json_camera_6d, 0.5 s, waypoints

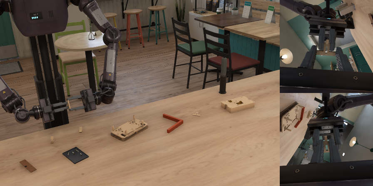R -362 61 1626, 90 -22 37, -26 -96 6, 11. L -340 56 1625, -82 19 -54, 26 97 -6, 41. Base. Camera 1662, -5 -91 -41
{"right": {"position": [-0.362, 0.061, 1.626], "rotation": [-0.340, 0.148, 0.929, -0.263, -0.963, 0.057], "gripper": 0.011}, "left": {"position": [-0.340, 0.056, 1.625], "rotation": [-0.510, 0.183, 0.841, 0.256, 0.965, -0.055], "gripper": 0.041}, "base": [0.000, 0.000, 0.000]}

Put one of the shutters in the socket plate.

{"right": {"position": [-0.365, 0.062, 1.624], "rotation": [-0.340, 0.149, 0.928, -0.265, -0.962, 0.058], "gripper": 0.016}, "left": {"position": [-0.340, 0.056, 1.625], "rotation": [-0.509, 0.185, 0.840, 0.259, 0.964, -0.056], "gripper": 0.031}, "base": [0.000, 0.000, 0.000]}
